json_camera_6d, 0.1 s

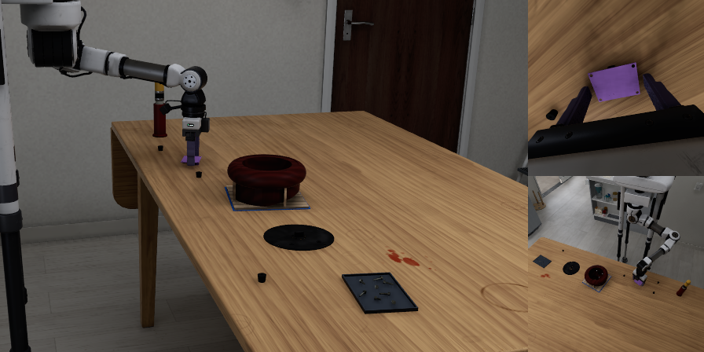R -202 -53 2102, -3 95 30, 4 -30 95, 83. Base. Camera 1347, 3 -96 -29
{"arm": {"position": [-0.202, -0.053, 2.102], "rotation": [-0.999, -0.042, 0.031, 0.041, -0.295, 0.955], "gripper": 0.083}, "base": [0.000, 0.000, 0.000]}

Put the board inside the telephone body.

{"arm": {"position": [-0.202, -0.053, 2.102], "rotation": [-0.999, -0.041, 0.031, 0.041, -0.294, 0.955], "gripper": 0.062}, "base": [0.000, 0.000, 0.000]}
